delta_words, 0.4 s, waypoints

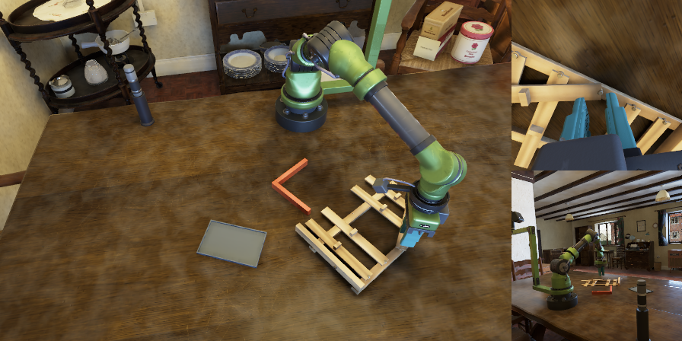R 310 685 409, 0 100 -2, -24 -2 -97, 22. Camera 1508, -3 74 67, 100 4 0

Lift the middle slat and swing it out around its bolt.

R left 3 down 32 near 5 tipaway 1
